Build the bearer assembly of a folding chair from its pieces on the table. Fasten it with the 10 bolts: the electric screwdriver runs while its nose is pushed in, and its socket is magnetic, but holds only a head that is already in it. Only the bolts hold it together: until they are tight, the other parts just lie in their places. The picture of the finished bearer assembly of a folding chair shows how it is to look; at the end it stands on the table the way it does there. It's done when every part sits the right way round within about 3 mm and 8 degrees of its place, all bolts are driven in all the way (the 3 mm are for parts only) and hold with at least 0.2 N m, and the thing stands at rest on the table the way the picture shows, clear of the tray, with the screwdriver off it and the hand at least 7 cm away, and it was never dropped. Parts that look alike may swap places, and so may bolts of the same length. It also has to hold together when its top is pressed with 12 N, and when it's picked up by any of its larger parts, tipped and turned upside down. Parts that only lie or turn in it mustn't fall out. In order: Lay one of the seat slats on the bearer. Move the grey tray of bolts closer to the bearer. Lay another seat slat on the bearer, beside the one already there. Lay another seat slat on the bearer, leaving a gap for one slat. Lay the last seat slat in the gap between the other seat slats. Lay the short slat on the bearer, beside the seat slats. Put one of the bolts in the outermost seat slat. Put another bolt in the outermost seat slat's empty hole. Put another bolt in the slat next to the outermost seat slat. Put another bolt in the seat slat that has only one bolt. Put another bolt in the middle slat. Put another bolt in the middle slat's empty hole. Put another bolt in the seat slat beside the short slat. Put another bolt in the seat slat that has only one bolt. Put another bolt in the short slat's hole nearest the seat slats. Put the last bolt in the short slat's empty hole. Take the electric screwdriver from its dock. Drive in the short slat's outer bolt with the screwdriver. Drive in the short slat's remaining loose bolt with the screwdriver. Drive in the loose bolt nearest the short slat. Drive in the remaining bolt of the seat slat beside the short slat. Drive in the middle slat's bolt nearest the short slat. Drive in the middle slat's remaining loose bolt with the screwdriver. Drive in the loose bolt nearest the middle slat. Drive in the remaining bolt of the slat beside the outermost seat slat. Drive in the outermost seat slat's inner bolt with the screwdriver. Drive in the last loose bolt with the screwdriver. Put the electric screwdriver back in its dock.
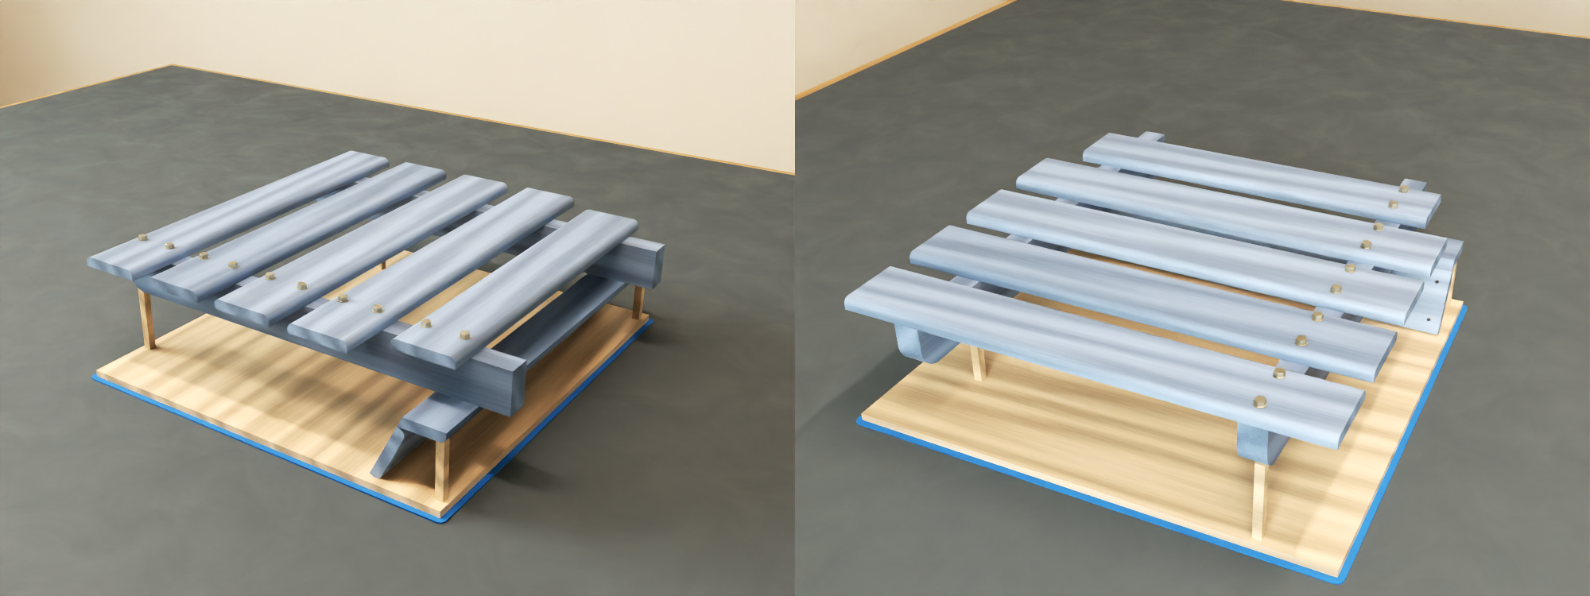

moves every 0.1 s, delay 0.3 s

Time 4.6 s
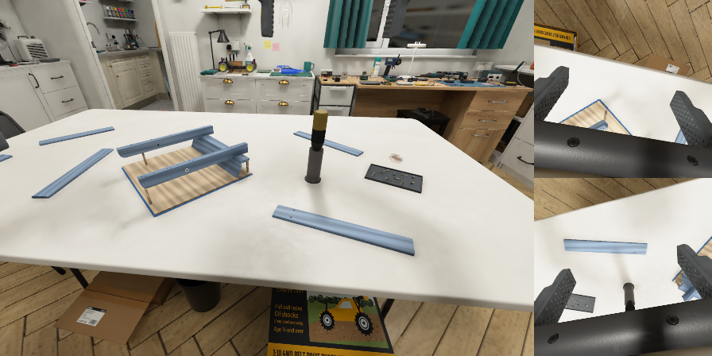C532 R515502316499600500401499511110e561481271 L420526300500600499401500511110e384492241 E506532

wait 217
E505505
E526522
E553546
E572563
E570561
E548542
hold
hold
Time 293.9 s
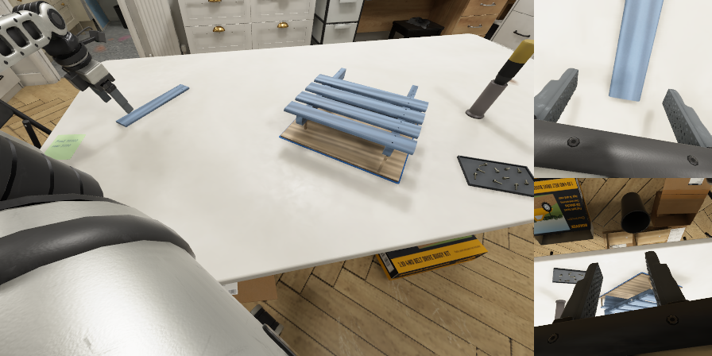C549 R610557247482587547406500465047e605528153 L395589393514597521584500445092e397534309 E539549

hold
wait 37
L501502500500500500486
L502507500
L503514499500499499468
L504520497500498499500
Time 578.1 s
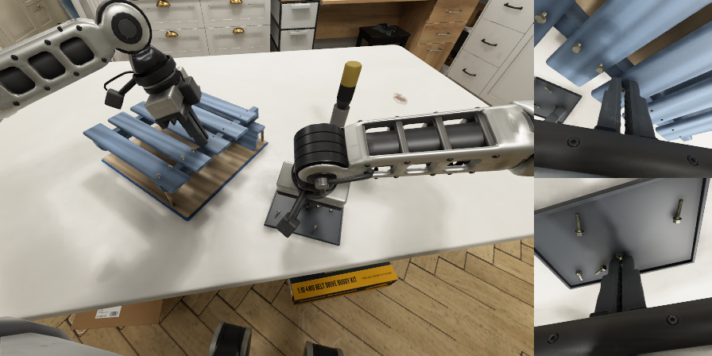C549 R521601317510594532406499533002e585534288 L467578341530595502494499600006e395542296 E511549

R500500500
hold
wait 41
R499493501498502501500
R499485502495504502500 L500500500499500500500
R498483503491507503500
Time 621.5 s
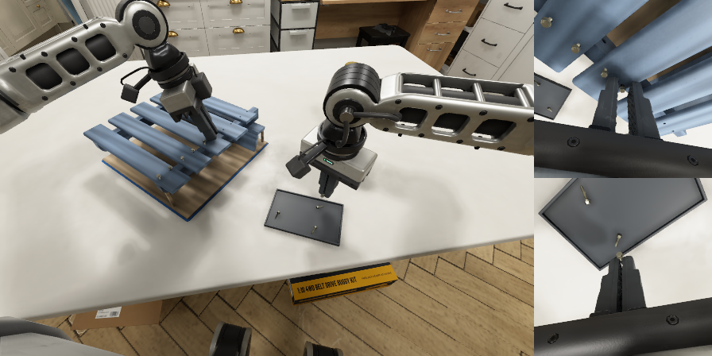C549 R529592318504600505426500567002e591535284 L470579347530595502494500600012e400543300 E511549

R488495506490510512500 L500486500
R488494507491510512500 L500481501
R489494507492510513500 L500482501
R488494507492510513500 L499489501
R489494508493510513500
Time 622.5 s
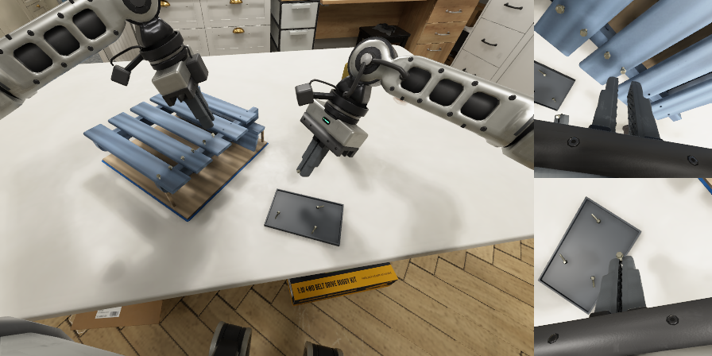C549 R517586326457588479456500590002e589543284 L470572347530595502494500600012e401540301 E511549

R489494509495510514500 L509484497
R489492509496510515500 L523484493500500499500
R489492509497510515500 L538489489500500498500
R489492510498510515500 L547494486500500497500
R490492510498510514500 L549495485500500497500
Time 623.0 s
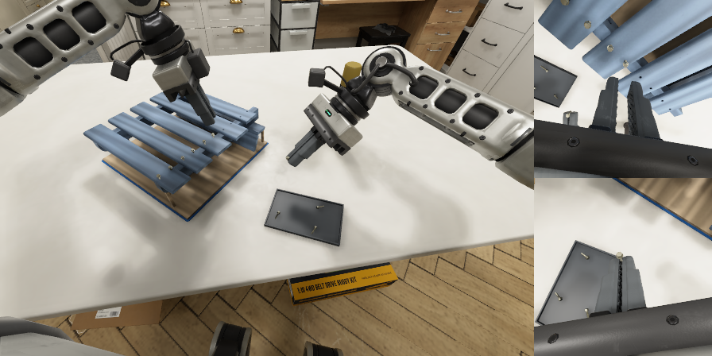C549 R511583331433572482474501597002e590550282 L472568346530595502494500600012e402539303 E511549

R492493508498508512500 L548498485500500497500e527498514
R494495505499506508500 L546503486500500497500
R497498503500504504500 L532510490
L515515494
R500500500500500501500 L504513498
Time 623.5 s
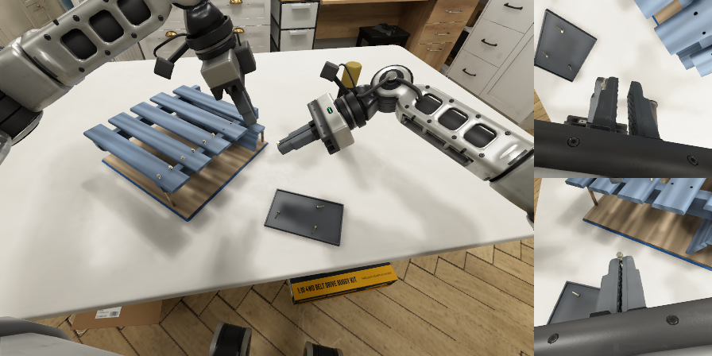C549 R506578336414551492491501600002e591557279 L495564339534594502494500600012e415538310 E511549

hold
L500501500
hold
hold
hold
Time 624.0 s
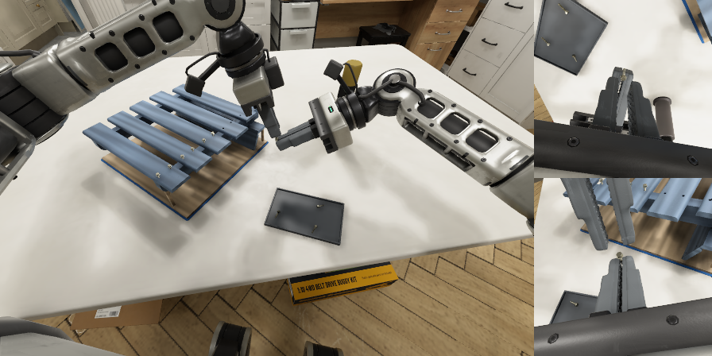C549 R505577336412547495495500600002e591558278 L504569336535594502494501600012e420540312 E511549

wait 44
L500502500
L502507499
L502511499
L502511500
L500508500
L500504500
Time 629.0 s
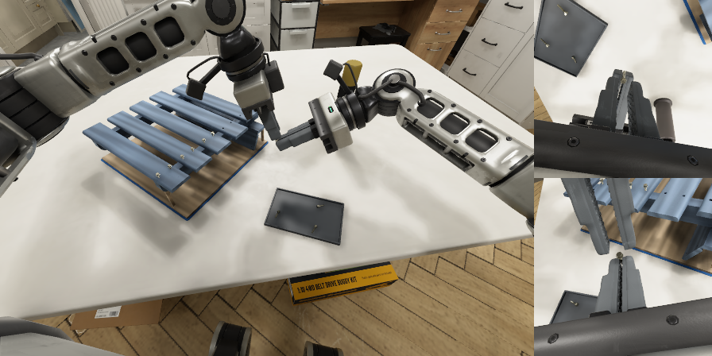C549 R505577336412547495495500600002e591558278 L504571336535594501494501600012e420541312 E511549

hold
L500500500500500500488
L500500500
hold
hold
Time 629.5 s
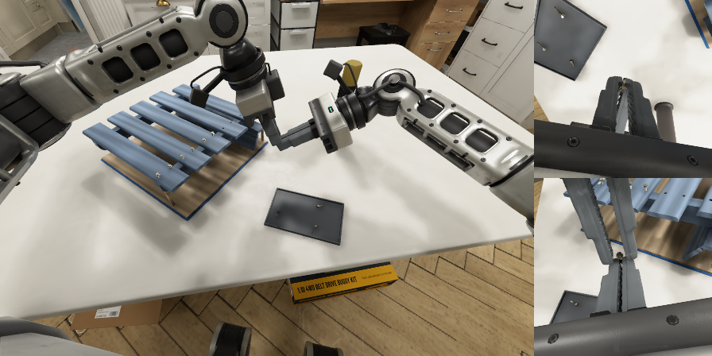C549 R505577336412547495495500600002e591558278 L504574336535593502494501600012e420543311 E511549

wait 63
R500500500500500500514
R500500500500500500506
hold
hold
R504501500500500499500 L496500502
R514501500500500498500 L489499507
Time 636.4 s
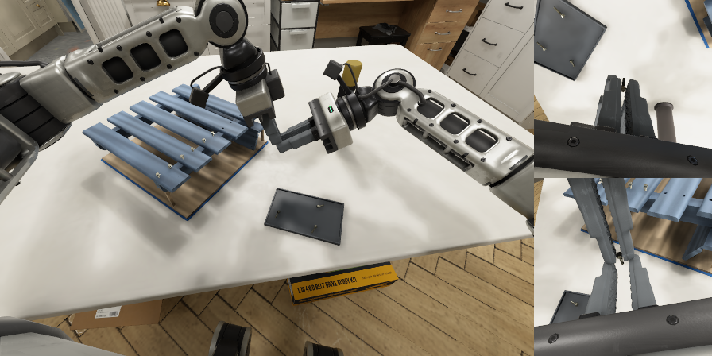C549 R505577336412547495495500600006e591558278 L504574336535593502494501600006e420543311 E511549

R520502498500499495500 L480498512
R519505495501497489500 L470498516
R515508492502496483500 L463498519
R511508491502497481500 L459497521
R509508490502497482500e503479504 L460496521
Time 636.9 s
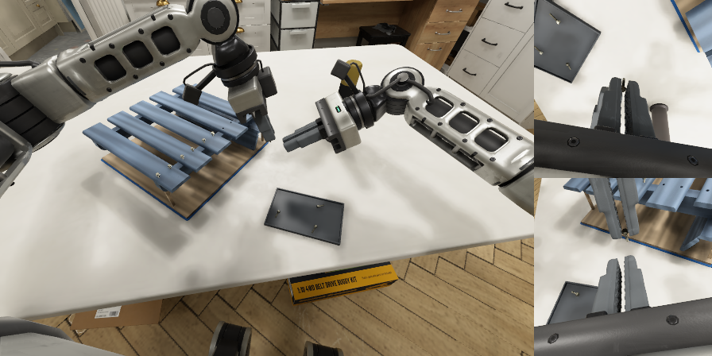C549 R511577336415552494494501600006e594556277 L498573339536593501494501600006e415542309 E511549

R507508489502497482500 L462496521
R507508490502496482500 L469500518
R508508490502496481500 L480507511
R509506491503497481500 L491509505
R509506490504497482500
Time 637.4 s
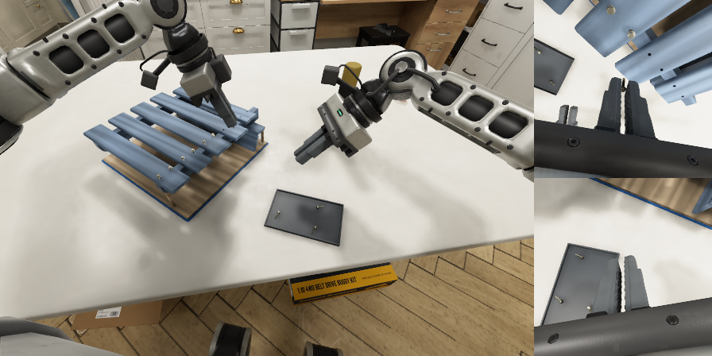C549 R515582331434575492488500599006e596548279 L480572350536593502494501600006e407542305 E511549

R509506490503496482500
R509506491503496482500 L500500500
R508505492504497482500
R508505492504497482500
R508505491504496482500
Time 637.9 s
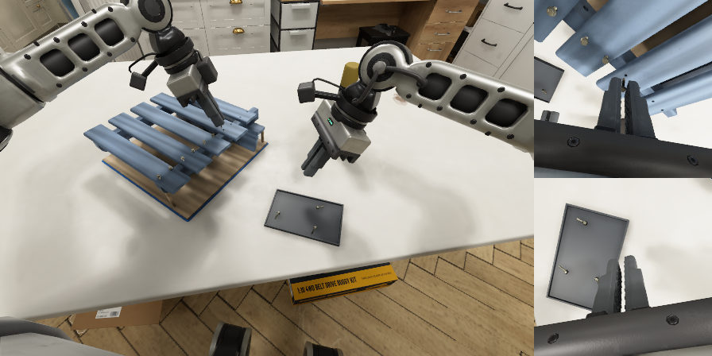C549 R520586326464593493482500598006e594540282 L474575353536593502494501600006e405542304 E511549

R509504491505496482500
R509504492505497482500
R509504492505497482500
R509504492505496482500
R509505492505496483500
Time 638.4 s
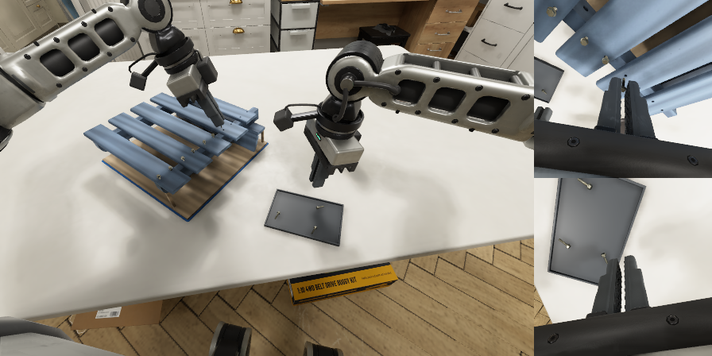C549 R525589320499600500475499597006e588533286 L474575353536593502494501600006e405542304 E511549

R508508493505497486500
R505511495503498490500
R502511497502499494500
R501506498
R501502499500500499500
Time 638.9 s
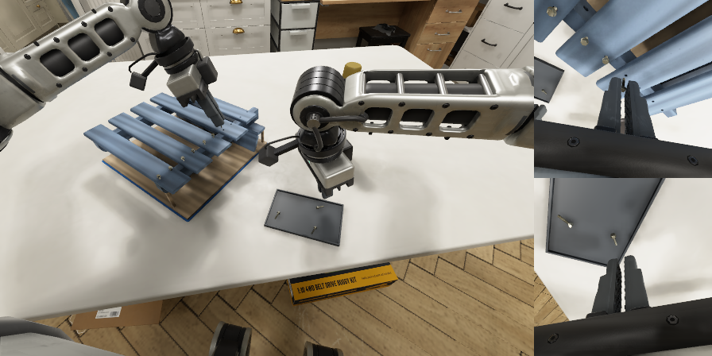C549 R529592317526596509469499595006e582530289 L474575353536593502494501600006e405542304 E511549

hold
hold
hold
hold
hold
hold
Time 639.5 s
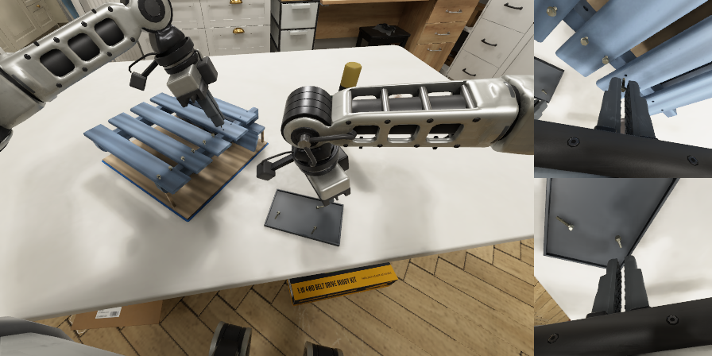C549 R530595316532594511468500595006e580531290 L474575353536593502494501600006e405542304 E511549

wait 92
R500501500 L500501500
R500506500 L501504501
R499511500 L502507502
R499512500 L502508502
R500510500 L501506502
R500509500
R500507500
R500504500
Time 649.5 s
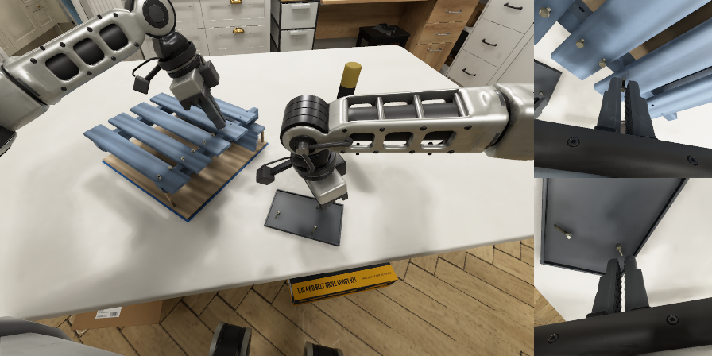C549 R529598316532594511468500595006e580532290 L475577353536593502494501600006e405543304 E511549

hold
R500501500500500500497
hold
hold
hold
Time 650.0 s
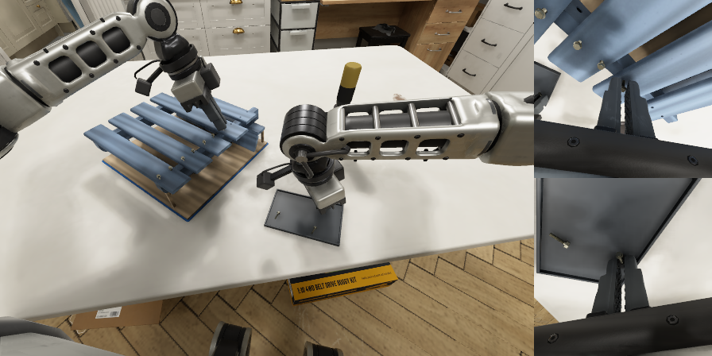C549 R530601316532594511468500595006e580534290 L475578353536593501494501600006e405544304 E511549

hold
R501501500500500500497
hold
hold
hold
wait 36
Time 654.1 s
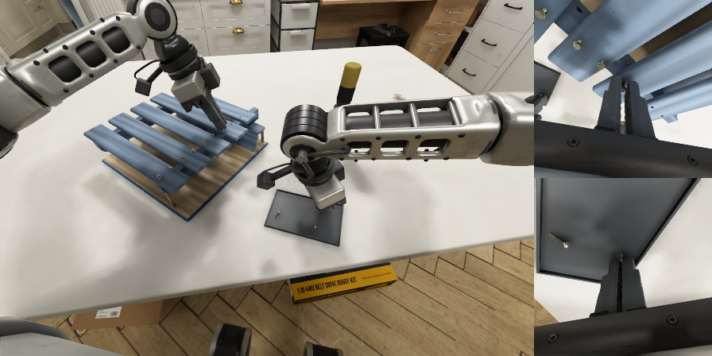C549 R530601316532594511468500595002e580534290 L475578353536593501494501600006e405544304 E511549

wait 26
R499495501499500501500 L500501500
R498487502499501504500 L500503500
R495483504498502508500 L500504500
R492485505496503513500 L500502500500500500514
R490488507495503516500 L500501501500500500506
R489491508494503517500
R488494508495503517500
R488495509495504518500
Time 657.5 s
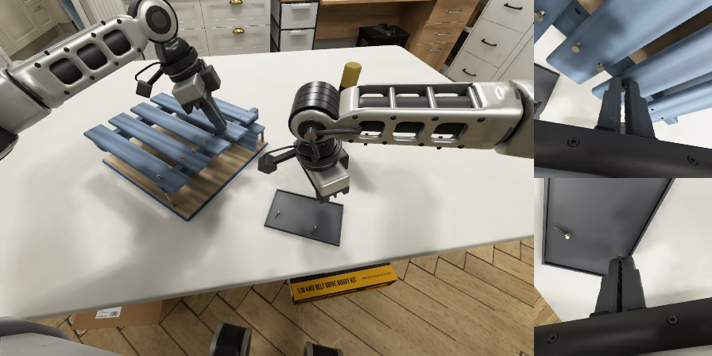C549 R527595317521598507471499596002e583532289 L475579353536593502494501600008e405544304 E511549

R488494509496504518500
R488493509496503517500
R488492509496503517500 L500495500
R488493509496503518500 L500488500
R488493509496503518500 L501483501
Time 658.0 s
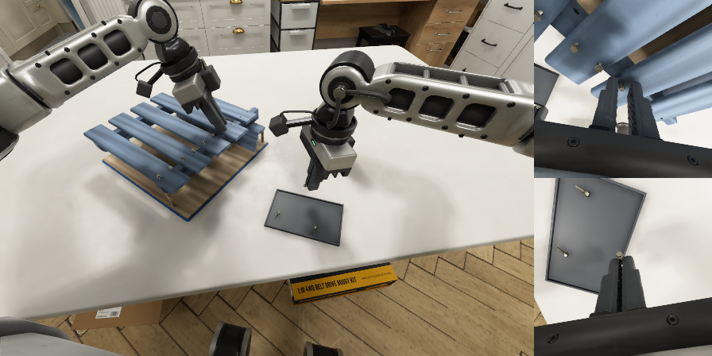C549 R521591322489599498477500597002e589536285 L475579354536593502494501600012e405544304 E511549

R488492509496504518500 L500482501
R488491509497504518500 L499487501
R488492509497503518500
R489492509497503517500 L502494498
R489491509498504517500 L506486496
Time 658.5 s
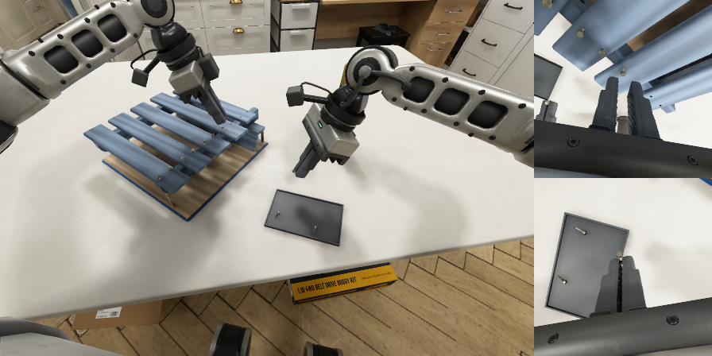C549 R515587327458590492483501599002e592543283 L475573354536593502494501600012e406542305 E511549

R489491509498504518500 L517482490
R489491509498503518500 L532487482e513493508
R490491509498503518500 L541493476
R490490509498503518500 L543496474500500501500
R491493508499503515500 L542499474
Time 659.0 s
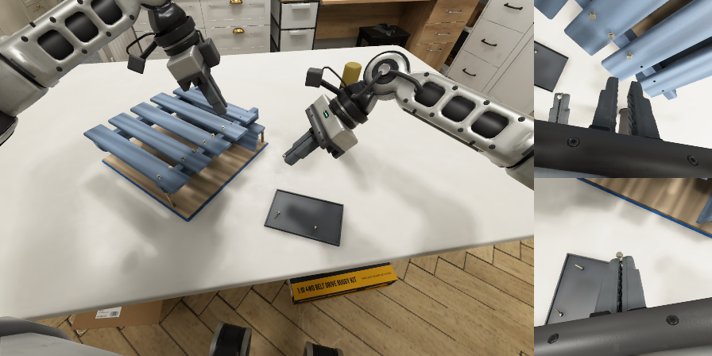C549 R509582332431572492489500599002e593551280 L478567352536593502494501600012e408540306 E511549

R493494506500502511500 L539502476
R497496503500502506500 L529509482
L515516490
L505514496
L501506499500501500500
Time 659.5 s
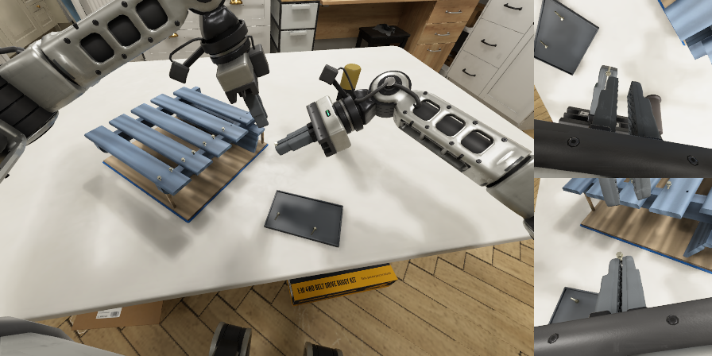C549 R504579336413548495494500600002e590559278 L501566338534594502494500600012e420541312 E511549

R500500500
L500500500
hold
hold
hold
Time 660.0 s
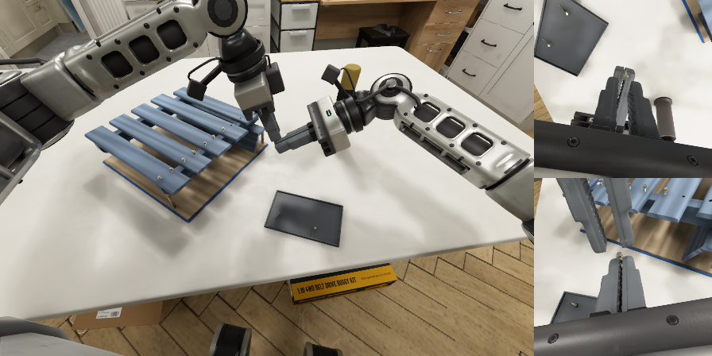C549 R504579336412548496495500600002e591559278 L504571336534594501494501600012e421542312 E511549

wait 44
L500504500
L500509501
L499512501
L499510501
L500506501
hold
L500501500
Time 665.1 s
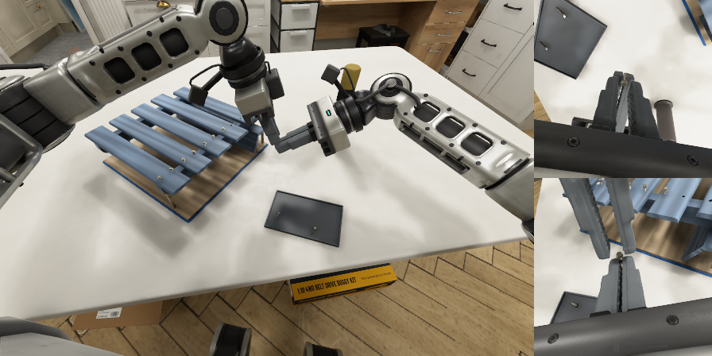C549 R504579336412548496495500600002e590559278 L504574336534594501494501600012e420544311 E511549

L500500500500500500488
L500500500
hold
hold
hold
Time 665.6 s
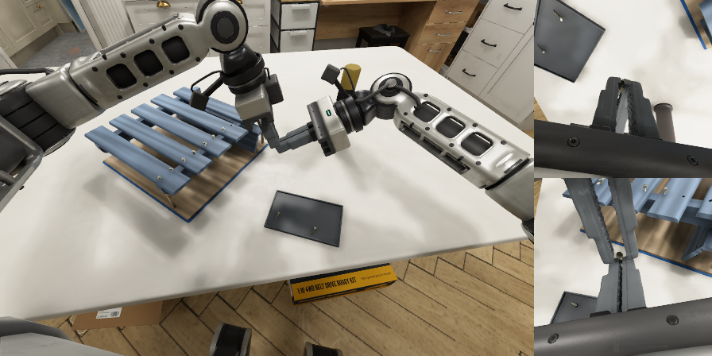C549 R504579337412548496495500600002e591559278 L504576336534594501494501600006e420545311 E511549

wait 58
R500500500500499500515
R500500500500499500506
R500500500
hold
R504500500500501500500 L497500502
R514501500500502499500 L490499507
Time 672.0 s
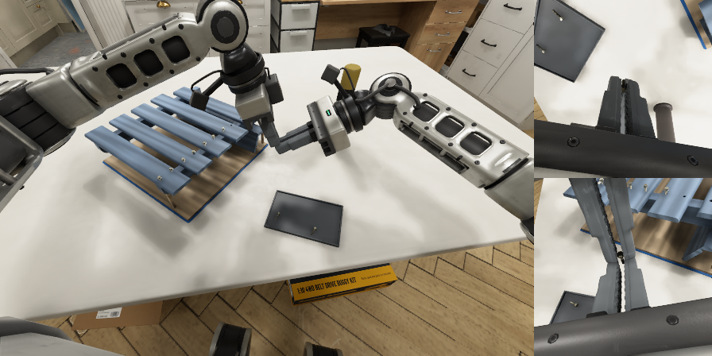C549 R504579336412548495494500600006e590559278 L504575336534594502494500600006e420545311 E511549

R519502499500505497500 L481499515
R513503498500510493500 L474500521
R505505496499514491500 L469499526
R501505495499515490500 L466497528
R500505495499516490500 L465496528
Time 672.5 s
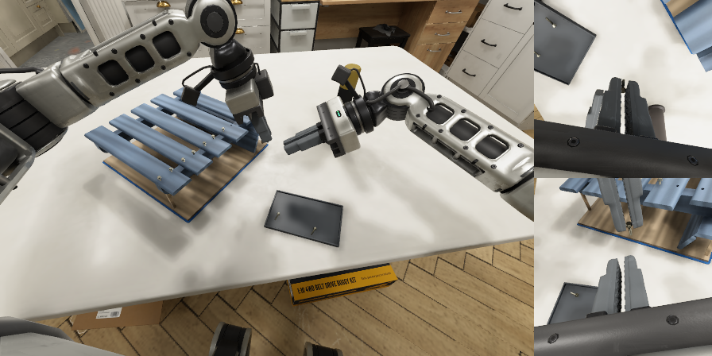C549 R510579336415552502503500600006e596558275 L497575342534594501494501600006e416544310 E511549

R499505495498516490500 L466497527
R499504495497516490500 L473500522
R499504495496516490500 L483506514
R499504494496516490500 L492509506
R499505493496516491500 L497507502
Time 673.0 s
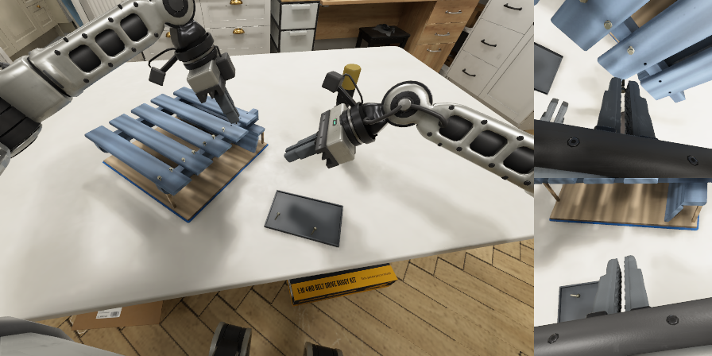C549 R510582333429567523531501595006e602551273 L480574356535594501494501600006e411543307 E511549

R499505493495516491500
R500505493494516491500
R500504494494516491500
R500504493493516492500
R499504493493516492500
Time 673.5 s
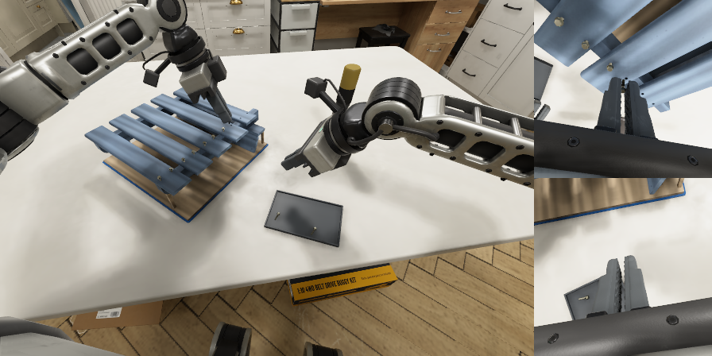C549 R509584330448579533554501584006e601546275 L478576358534594502494500600006e410544307 E511549

R498504492492516493500
R498504492492516493500
R499504492492516493500
R499504491491515494500
R499504490491515495500
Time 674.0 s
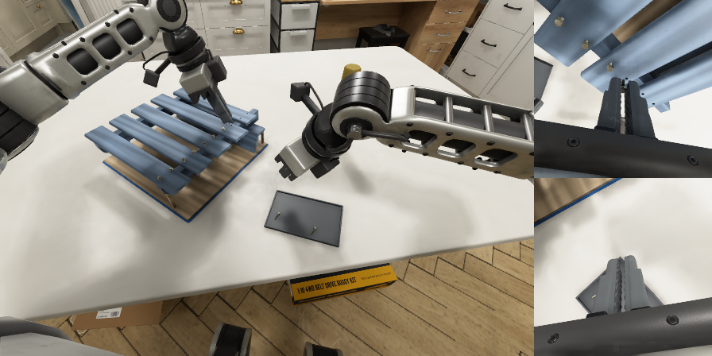C549 R509586326470589534577501564006e594543282 L478576358534594502494500600006e410544307 E511549

R499504490491516495500
R498504490491516495500
R498503490490516496500
R497504489490516497500
R497504489490515497500
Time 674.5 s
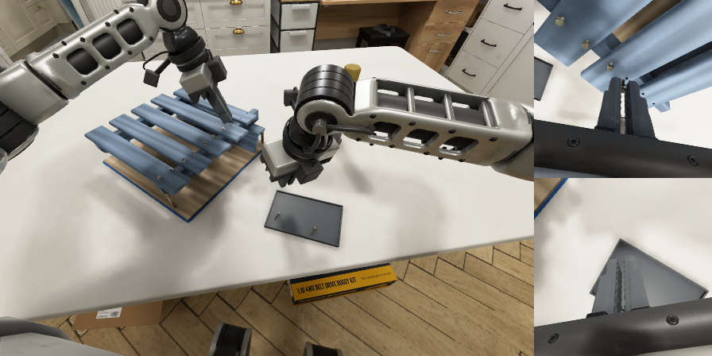C549 R508589321490597524593501537006e583541288 L478576358534594502494500600006e410544307 E511549

R497504490490515498500
R497503490490516498500
R497502490489516499500
R496502489489516500500
R496503489490515501500
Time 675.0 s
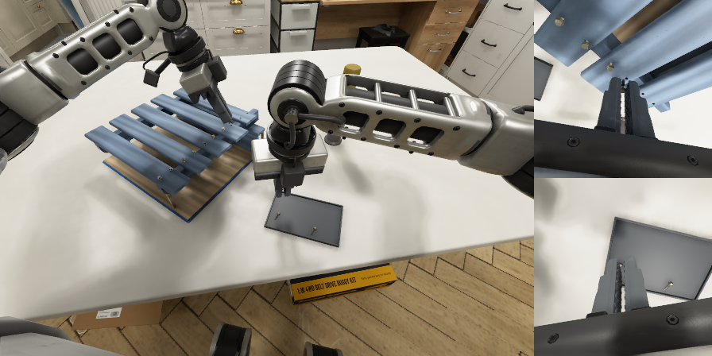C549 R507591316498600508599501511006e577542290 L478576358535594502494500600006e410544307 E511549

R496504489490515501500
R496505490490515501500
R496507492491514501500
R497511494494510501500
R499511496497505501500
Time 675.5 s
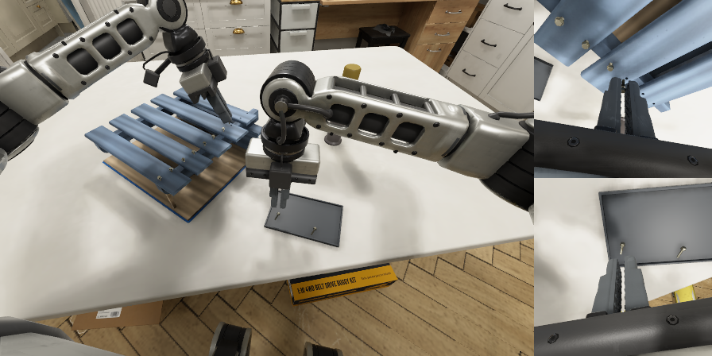C549 R505592310497599488598501480006e573546290 L478576358535594502494500600006e410544307 E511549

hold
hold
R500500500500500500500
hold
hold
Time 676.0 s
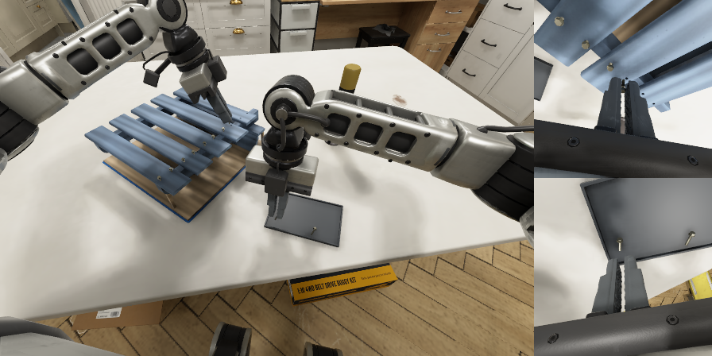C549 R504596308494598482595500470006e573549289 L478576358535594502494500600006e410544307 E511549

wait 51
R500502501 L500501501
R500506501 L502504503
R500511501 L502507504
R499512501 L501507502
R499510500 L500504501
R500508500 L500504500
R500506500
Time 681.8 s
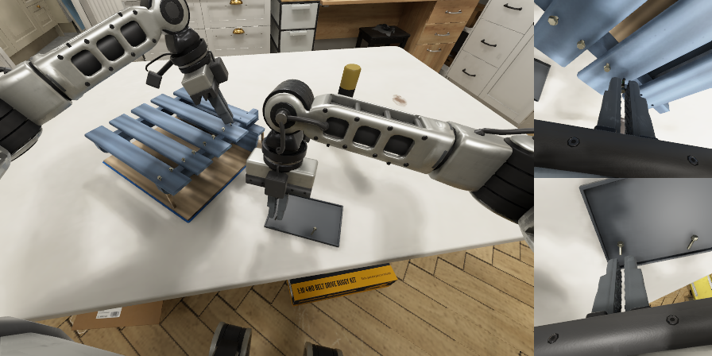C549 R504599308494598482595500470006e573550289 L478578359535594501494500600006e411544307 E511549

R500503501
hold
hold
R500500500500500500497
hold
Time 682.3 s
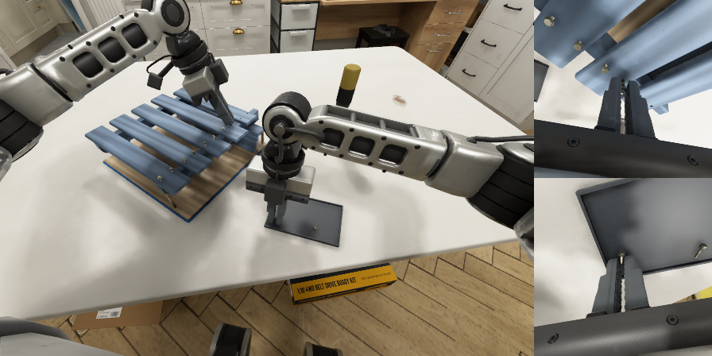C549 R504602308494598482595500470006e573552289 L478578359535594502494500600006e411544307 E511549

hold
hold
R500500501500500500497
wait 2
R500500500
hold
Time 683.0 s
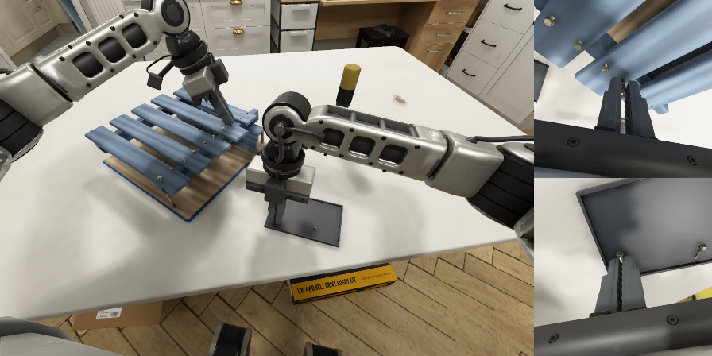C549 R504602308494598482595500470002e573552289 L478578359535594502494500600006e411544307 E511549

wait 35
L500504499
hold
L499504500
L499504501
L500503501
L501504500
hold
hold
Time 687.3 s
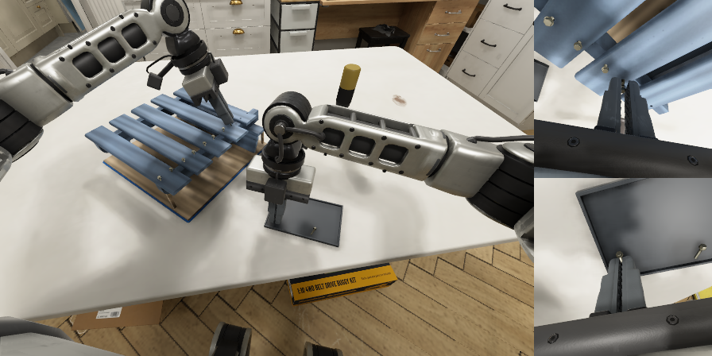C549 R504602308494598482595500470002e573552289 L478578359535594502494500600006e411544307 E511549

L501503499
L501503498
L500503497
L499503498
L500501500
L500501501
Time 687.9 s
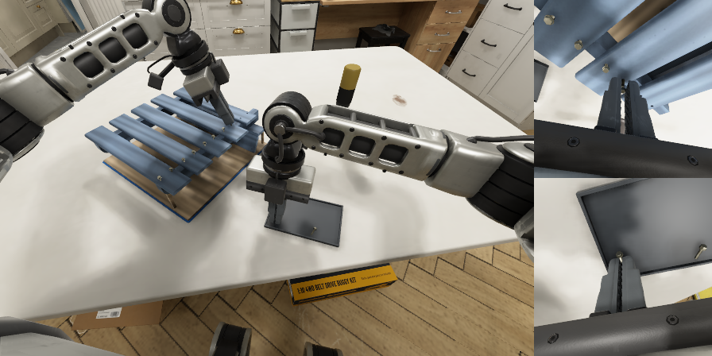C549 R504602308494598482595500470002e573552289 L479579359535594502494500600006e411544307 E511549

L500502501
L500502500501499500500
L500503500
L500503500
L500503500
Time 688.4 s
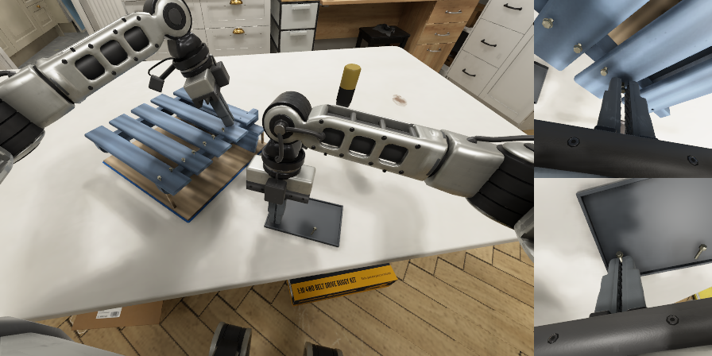C549 R504602308494598482595500470002e573552289 L479580359535594502494500600006e411545307 E511549

L500504500
hold
L500505500
hold
hold
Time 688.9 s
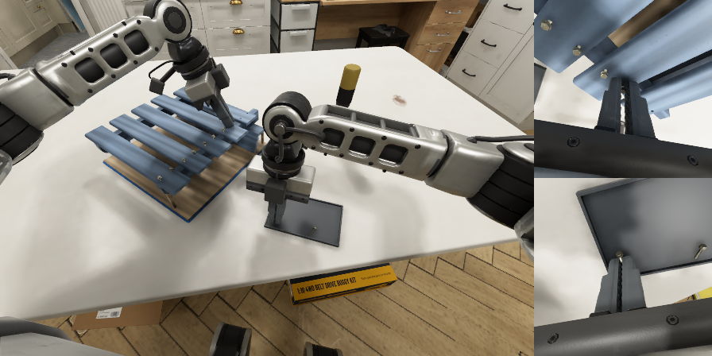C549 R504602308494598482595500470002e573552289 L479580359535594503493499600006e411545307 E511549

L500504500
L500504500500500501500
hold
L500500500500500500500
hold
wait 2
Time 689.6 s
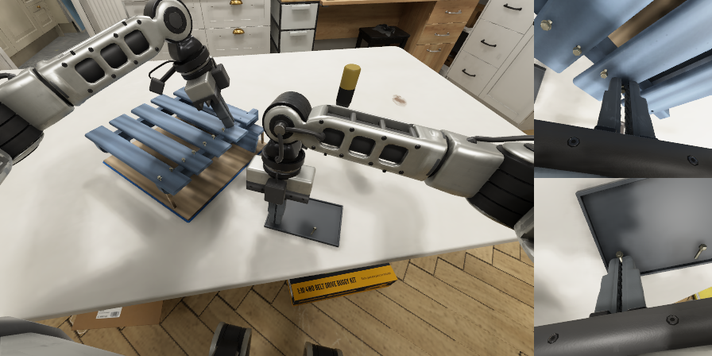C549 R504602308494598482595500470002e573552289 L479580359534594503493499600006e411545307 E511549

hold
hold
hold
hold
hold
hold
